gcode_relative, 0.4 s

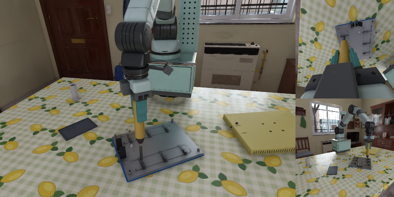R 537 -9 972, 0 0 -100, -80 -60 0, 32. Camera 1001 154 1282, -85 -25 -46, -26 96 -4

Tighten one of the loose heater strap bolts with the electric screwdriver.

G91 G1 X-0.3 Y-0.7 Z-10.6 A0.0 B0.0 C0.0 S0.0
